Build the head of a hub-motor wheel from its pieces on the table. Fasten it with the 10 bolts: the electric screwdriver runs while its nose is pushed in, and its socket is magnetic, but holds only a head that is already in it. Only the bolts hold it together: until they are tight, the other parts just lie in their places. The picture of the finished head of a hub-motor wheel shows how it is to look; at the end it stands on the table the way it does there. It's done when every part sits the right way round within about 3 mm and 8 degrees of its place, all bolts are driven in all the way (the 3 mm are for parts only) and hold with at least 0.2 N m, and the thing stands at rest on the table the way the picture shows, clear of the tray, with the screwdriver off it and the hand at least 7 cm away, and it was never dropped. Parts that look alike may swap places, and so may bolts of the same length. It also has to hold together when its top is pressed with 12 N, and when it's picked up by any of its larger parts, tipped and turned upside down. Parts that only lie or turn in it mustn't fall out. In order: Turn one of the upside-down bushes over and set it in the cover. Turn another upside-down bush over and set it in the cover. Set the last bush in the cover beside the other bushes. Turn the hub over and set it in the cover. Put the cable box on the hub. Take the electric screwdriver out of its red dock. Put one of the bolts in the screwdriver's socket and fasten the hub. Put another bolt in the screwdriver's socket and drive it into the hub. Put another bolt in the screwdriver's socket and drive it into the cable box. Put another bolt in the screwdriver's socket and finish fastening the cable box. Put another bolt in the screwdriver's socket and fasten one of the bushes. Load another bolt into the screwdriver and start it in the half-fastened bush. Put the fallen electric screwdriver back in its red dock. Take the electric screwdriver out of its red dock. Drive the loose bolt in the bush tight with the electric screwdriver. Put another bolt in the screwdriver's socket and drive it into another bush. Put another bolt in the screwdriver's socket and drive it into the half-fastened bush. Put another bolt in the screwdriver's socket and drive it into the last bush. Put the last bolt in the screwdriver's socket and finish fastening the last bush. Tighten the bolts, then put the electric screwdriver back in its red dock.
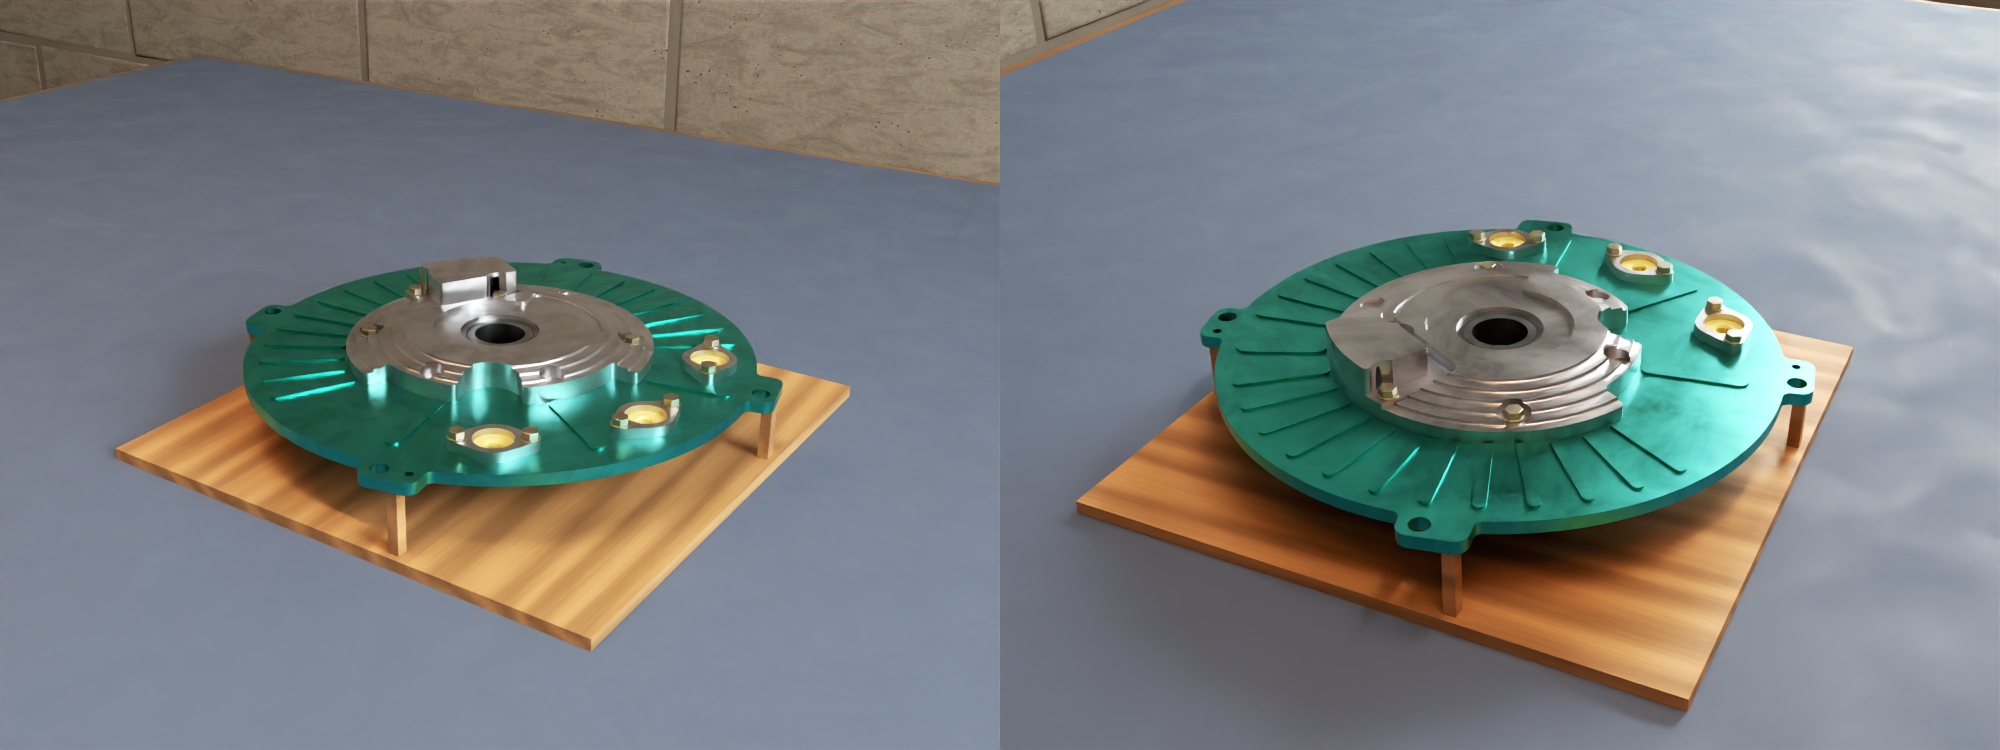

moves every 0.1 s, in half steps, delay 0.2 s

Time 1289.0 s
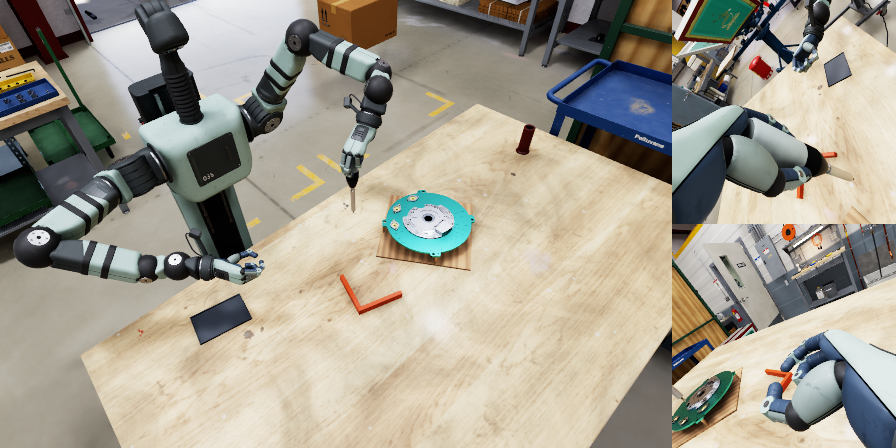C546 R436701415577520560561501421008t515525590i515554591m506536562r491534555e321664401 L499672463493600498550505587027t513481605i520441605m506442606r491464546e469612527

R486482491489500515500 L565514551500490500500
R485482493489500515500 L563514552501490498500
R485484493489500513500 L559514551501490498500
R485484493489500513500 L555514550501490498500
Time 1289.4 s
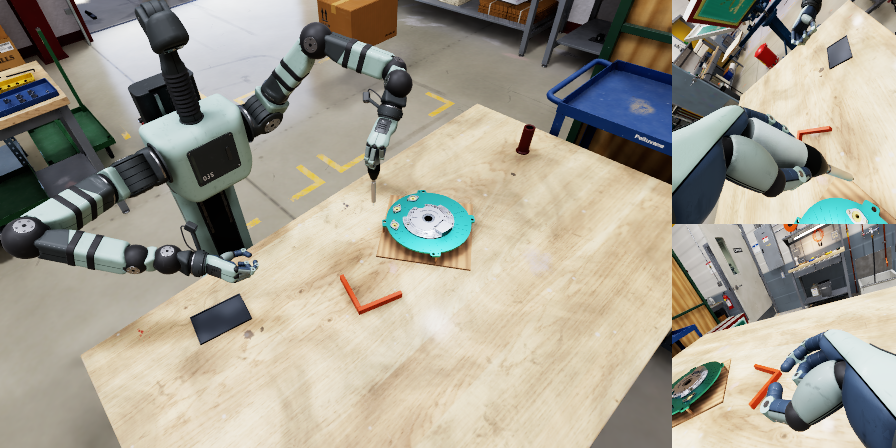C546 R433698413574533558562501421008t515525590i515554591m506536562r491534555e316659404 L513675474493600499543504590027t513481605i520441605m506442606r491464546e477618533

R486484491489500513500 L557516550501490498500e537546529
R486482491489500513500 L561520551501490498500
R487484494490500511500 L561524551500490500500
R490486497492500510500 L558524548500490500500
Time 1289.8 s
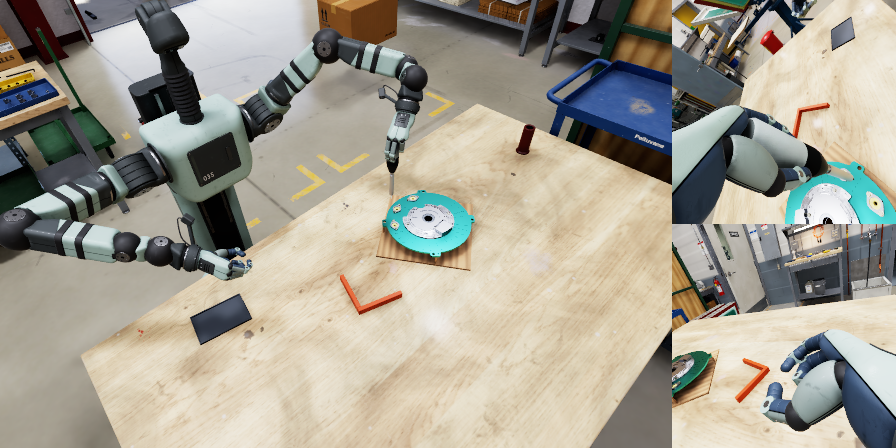C546 R430696410570546555561501421008t515525590i515554591m506536562r491534555e312656406 L527679485494600498536504593027t513481605i520441605m506442606r491464546e484625539

R493492496496500507500 L555530545501492498500
R495494496497500503500 L550534541501492498500
R496496499497500501500 L539534534501492498500
L528530524
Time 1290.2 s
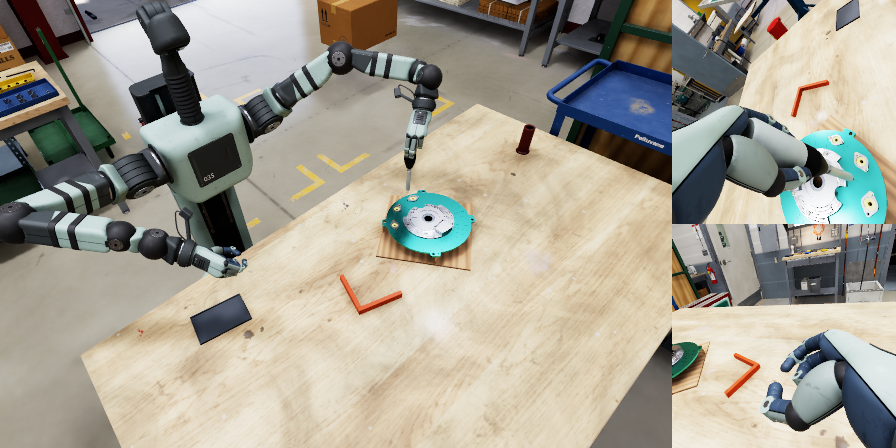C546 R429693409566554552561501421008t515525590i515554591m506536562r491534555e311653408 L541686495494600498529503596027t513481605i519441605m506442606r491464546e492638546

L516520516500498500500
L508512509500498500500
L501504504t502470489
hold
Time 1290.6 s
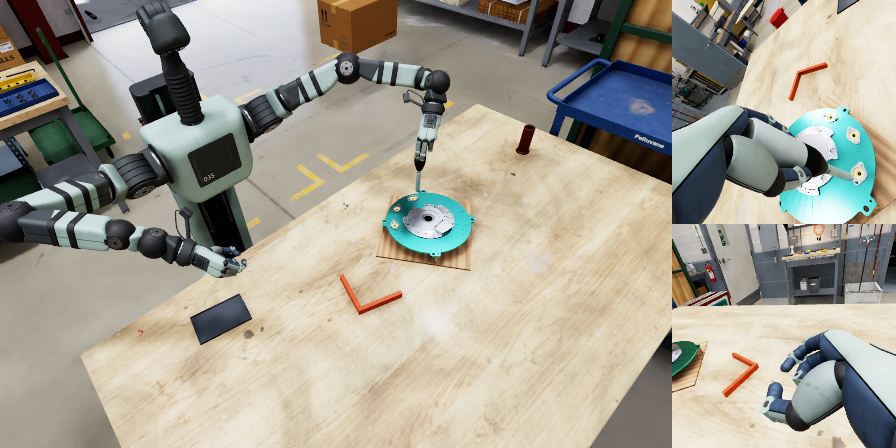C546 R429693409566555551561501421008t515525590i515554591m506536562r491534555e311653408 L548693501494600498526503597027t513481605i519441605m506442606r491464546e496646548

hold
hold
Lt503470489
hold
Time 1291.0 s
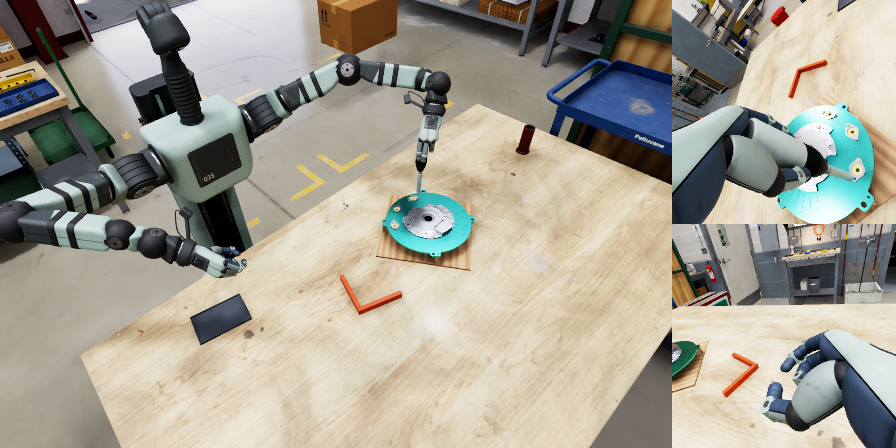C546 R429693409566555552561501421008t515525590i515554591m506536562r491534555e311653408 L549694502495600498525503597027t513481605i519441605m506442606r491464546e496647548

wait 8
Li499514496m499515494
hold
hold
hold
hold
hold
hold
hold
Lt504470489
hold
